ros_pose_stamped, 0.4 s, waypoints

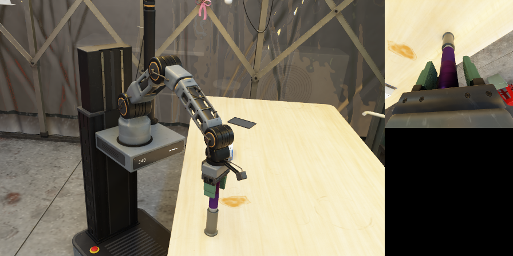R 603 -58 942, 2 0 -100, 23 -97 1, 56. Base. Camera 1265 -820 1613, -65 63 -41, 68 73 5
pose: {position: {x: 0.6032, y: -0.0583, z: 0.9424}, orientation: {x: 0.993, y: 0.117, z: 0.008, w: 0.003}}
gripper: {position: 0.0558}
base: {forward: 0.0000, left: 0.0000, turn_left: 0.000}

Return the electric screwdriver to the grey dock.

pose: {position: {x: 0.6023, y: -0.0585, z: 0.9680}, orientation: {x: 0.993, y: 0.117, z: 0.008, w: 0.003}}
